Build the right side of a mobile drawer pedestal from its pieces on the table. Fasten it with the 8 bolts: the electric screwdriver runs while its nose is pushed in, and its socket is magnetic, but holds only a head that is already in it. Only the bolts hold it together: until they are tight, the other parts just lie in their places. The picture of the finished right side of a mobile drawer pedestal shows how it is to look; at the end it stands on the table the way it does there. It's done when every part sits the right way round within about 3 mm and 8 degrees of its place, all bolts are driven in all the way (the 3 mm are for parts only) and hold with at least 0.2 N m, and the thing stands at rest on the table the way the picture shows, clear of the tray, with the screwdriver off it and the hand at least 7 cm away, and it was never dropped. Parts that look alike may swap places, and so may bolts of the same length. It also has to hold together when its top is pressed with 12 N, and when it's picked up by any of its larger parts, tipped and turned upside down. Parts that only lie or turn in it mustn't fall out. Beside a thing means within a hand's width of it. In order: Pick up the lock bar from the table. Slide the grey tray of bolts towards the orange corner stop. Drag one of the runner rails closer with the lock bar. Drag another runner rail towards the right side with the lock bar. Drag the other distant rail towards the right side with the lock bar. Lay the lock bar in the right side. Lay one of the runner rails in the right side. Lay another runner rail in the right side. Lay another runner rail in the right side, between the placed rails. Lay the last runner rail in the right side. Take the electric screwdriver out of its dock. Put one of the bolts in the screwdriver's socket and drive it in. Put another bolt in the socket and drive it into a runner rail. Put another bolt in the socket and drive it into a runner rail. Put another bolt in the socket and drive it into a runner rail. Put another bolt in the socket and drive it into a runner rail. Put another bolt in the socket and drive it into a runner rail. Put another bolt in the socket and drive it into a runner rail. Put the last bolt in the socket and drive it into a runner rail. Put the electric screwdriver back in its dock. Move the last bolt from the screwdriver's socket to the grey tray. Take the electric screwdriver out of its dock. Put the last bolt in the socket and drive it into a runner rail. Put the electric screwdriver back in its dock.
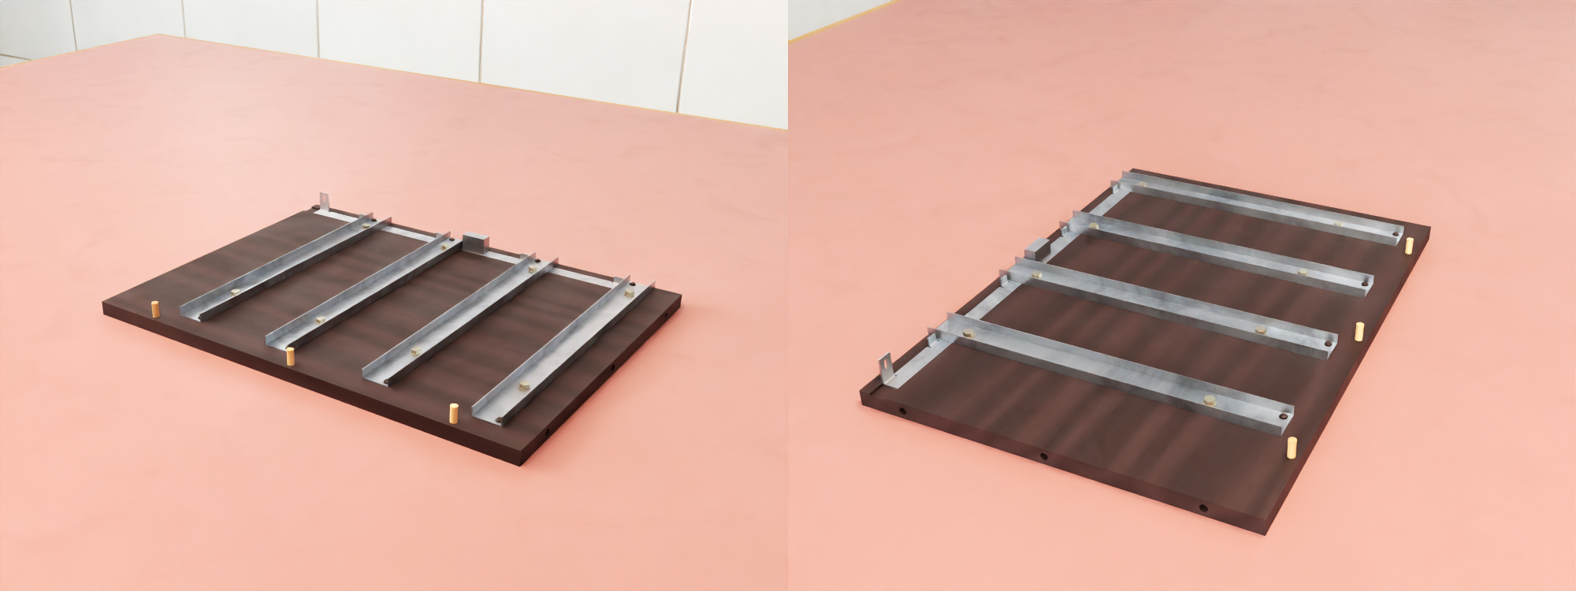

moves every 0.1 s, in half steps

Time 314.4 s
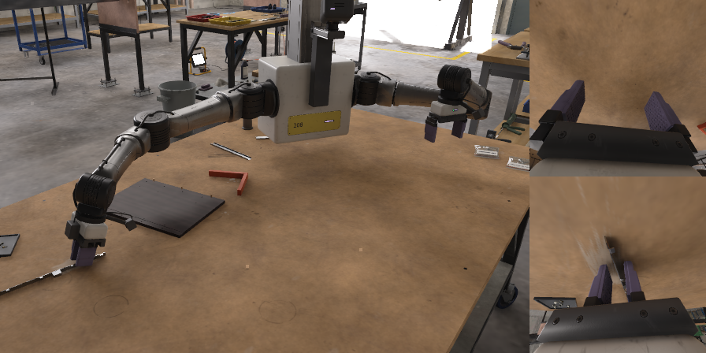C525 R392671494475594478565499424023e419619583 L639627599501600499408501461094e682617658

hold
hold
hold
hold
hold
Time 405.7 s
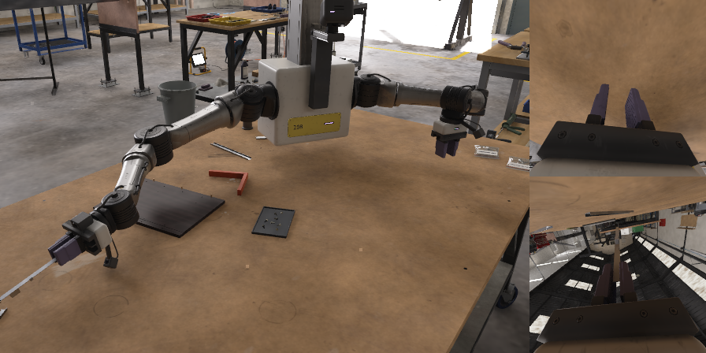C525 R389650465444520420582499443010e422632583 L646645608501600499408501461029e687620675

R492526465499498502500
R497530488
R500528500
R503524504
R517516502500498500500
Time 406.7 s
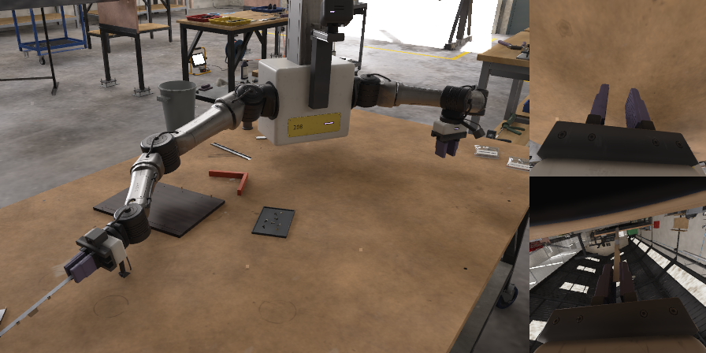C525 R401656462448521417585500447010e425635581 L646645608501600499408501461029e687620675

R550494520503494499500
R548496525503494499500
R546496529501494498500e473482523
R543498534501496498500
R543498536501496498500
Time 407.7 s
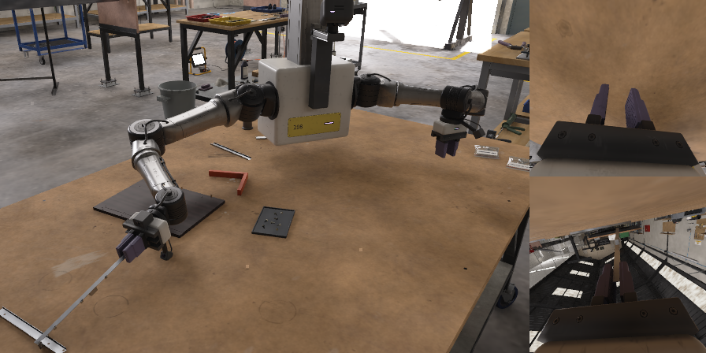C525 R423655480454523414588500453010e412629593 L646645608501600499408501461029e687620675

R527498546
R523500549
R522500551
R520502550
R516500550
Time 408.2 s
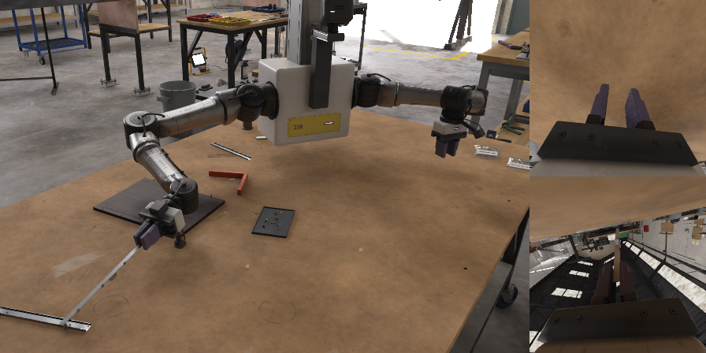C525 R430655492455523413589500454010e407625599 L646645608501600499408501461029e687620675

R513500551
R511500552500502500500
R508500553
R506494543500502500500
R501482521
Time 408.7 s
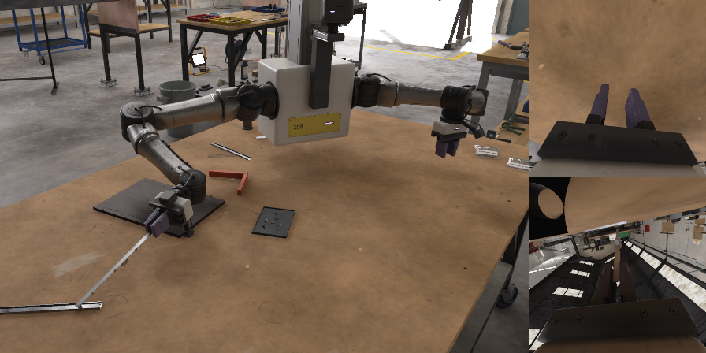C525 R432655505454523414588499453010e403620605 L646645608501600499408501461029e687620675

R501470503
R500462496
R500468496
R501484498
R500496500
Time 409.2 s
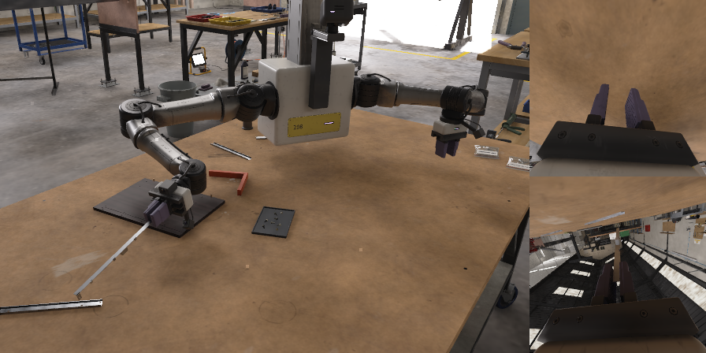C525 R432648506454523414588499453010e403618606 L646645608501600499408501461029e687620675

hold
hold
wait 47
R494500499
R479500497500504500500
R459500493499506502500
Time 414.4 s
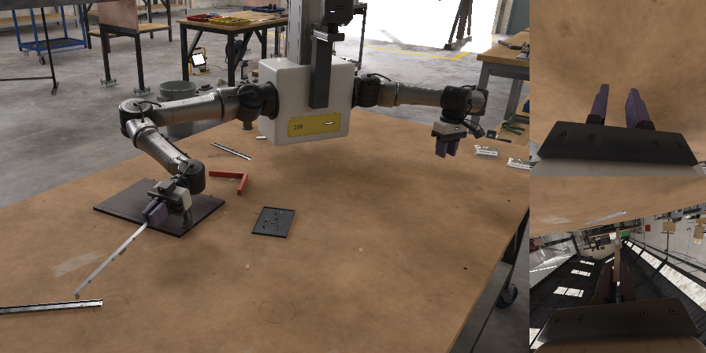C525 R431648505453523415588500452010e403618607 L646645608501600499408501461029e687620675

R434498490499508502500
R415498488500510500500
R403498484500512500500
R400498483500512500500
R398500482498512499500
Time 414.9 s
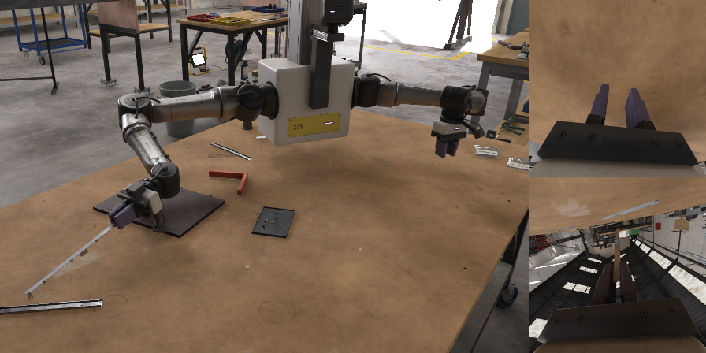C525 R409648502446523419583500444010e401615610 L646645608501600499408501461029e687620675

R396502481497512501500
R400502483499512502500
R401500483500512500500
R404500483500512500500
R402502482500512500500
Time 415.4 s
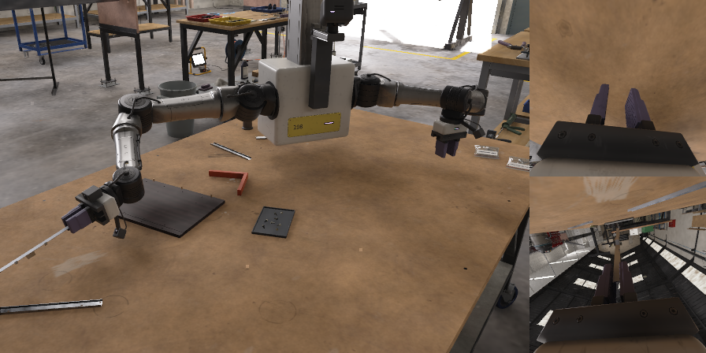C525 R385648497438522425577499437010e401616609 L646645608501600499408501461029e687620675

R401502483499512502500
R399500484499514502500
R403498484500514500500
R414502485500512500500
R433512487499508502500
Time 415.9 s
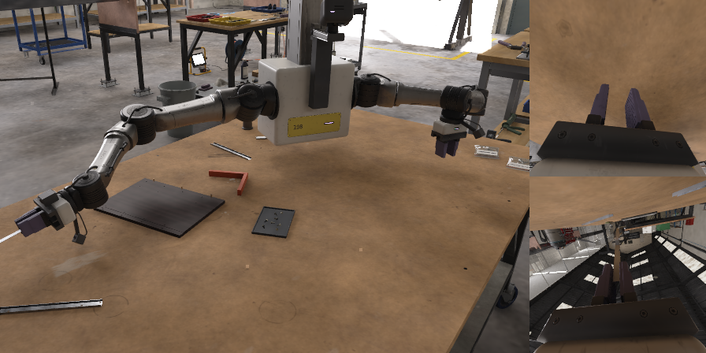C525 R357648493429522433569500428010e405622602 L646645608501600499408501461029e687620675

R457522493
R479528499500502500500
R495530502
R499528502
R503520508500502500500
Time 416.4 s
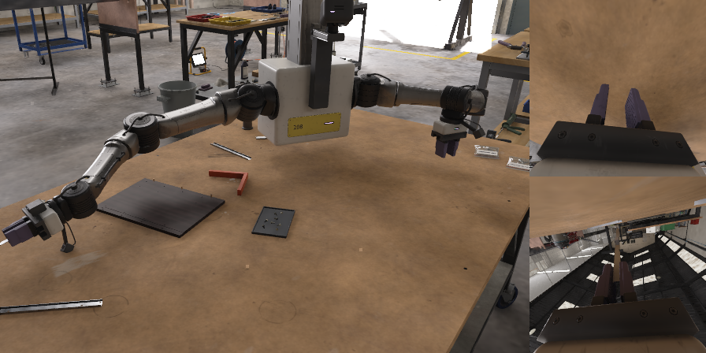C525 R351655492428522434567500426010e408627599 L646645608501600499408501461029e687620675

R504508524
R505498540503504499500
R502494550504504497500
R502494552502504496500
R501496549501504498500
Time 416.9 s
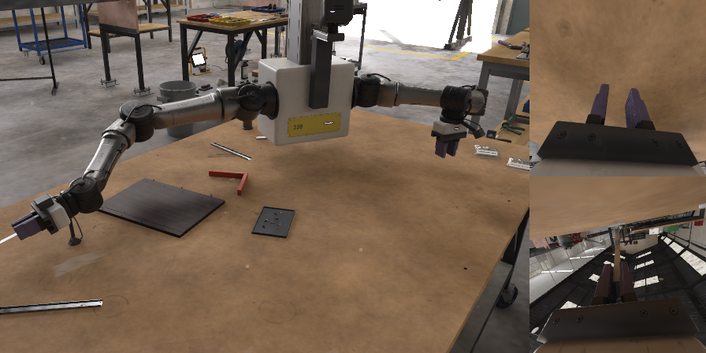C525 R352655502426524437565499424010e402619607 L646645608501600499408501461029e687620675

R501492540500504500500
R501480521
R501468503500502500500
R499464497
R498470499
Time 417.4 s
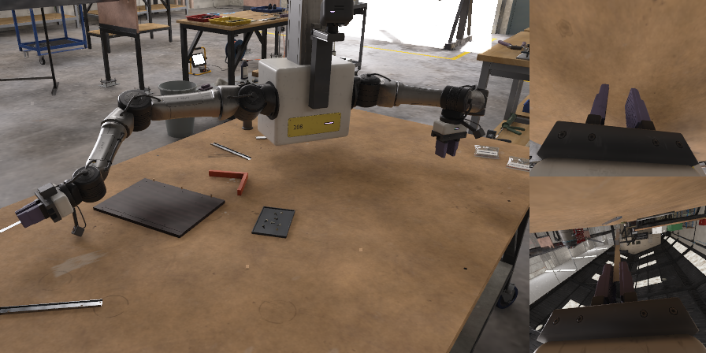C525 R353650507425524438563500423010e400613612 L646645608501600499408501461029e687620675

R500484500
hold
hold
hold
hold
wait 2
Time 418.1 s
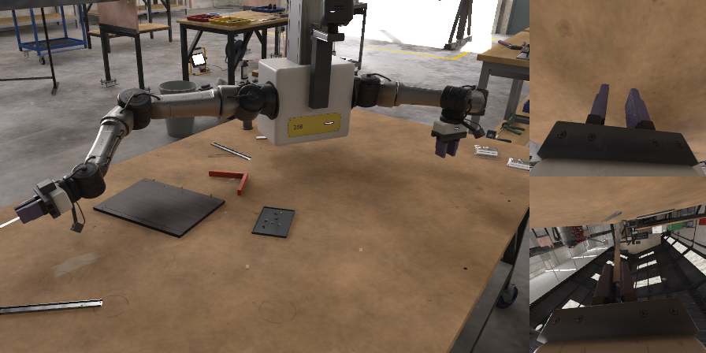C525 R353648507425524438563500423010e400612612 L646645608501600499408501461029e687620675

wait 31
R498498499
R486500493
R470502483
R446506469498502504500
R426508460496504505500
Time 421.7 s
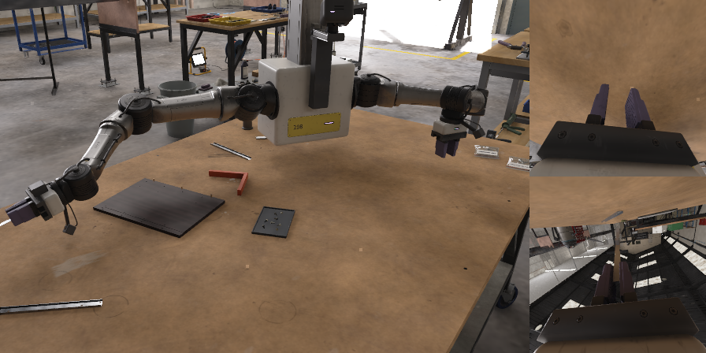C525 R348648505425524438563500423010e402617608 L646645608501600499408501461029e687620675

R429516463e543562430
R446522474498504504500
R471528486
R491534496
R498528504
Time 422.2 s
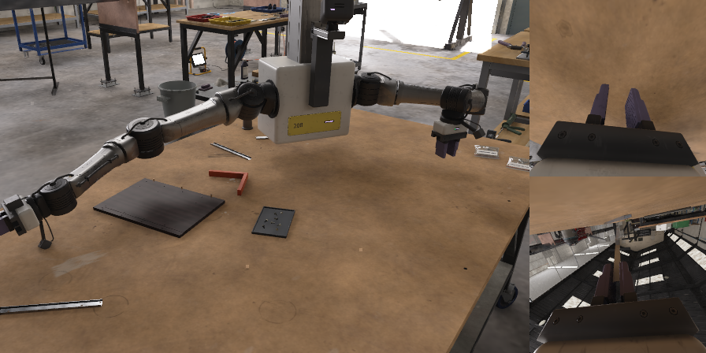C525 R335654498423521440561500421010e412629594 L646645608501600499408501461029e687619675

R497522505
R495512520501502498500
R493504537501504498500
R493498552501506498500
R496494558502506496500
